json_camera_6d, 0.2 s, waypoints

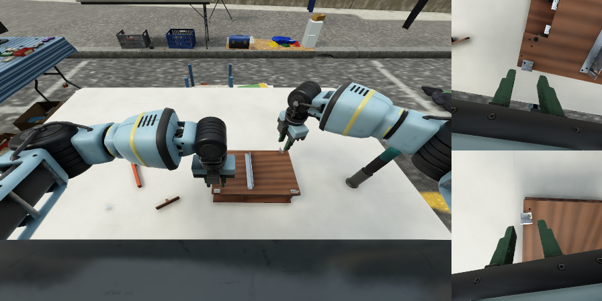R 228 -28 630, 1 61 79, 25 77 -59, 34. L -31 103 512, 0 62 78, 100 0 -1, 34. Base. Camera 612, 0 -62 -78
{"right": {"position": [0.228, -0.028, 0.630], "rotation": [0.967, -0.209, 0.145, 0.254, 0.767, -0.589], "gripper": 0.034}, "left": {"position": [-0.031, 0.103, 0.512], "rotation": [0.007, -0.785, 0.620, 1.000, 0.003, -0.007], "gripper": 0.034}, "base": [0.000, 0.000, 0.000]}

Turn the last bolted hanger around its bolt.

{"right": {"position": [0.228, -0.027, 0.633], "rotation": [0.973, -0.186, 0.134, 0.229, 0.767, -0.599], "gripper": 0.034}, "left": {"position": [-0.031, 0.103, 0.512], "rotation": [0.006, -0.785, 0.619, 1.000, 0.005, -0.003], "gripper": 0.034}, "base": [0.000, 0.000, 0.001]}
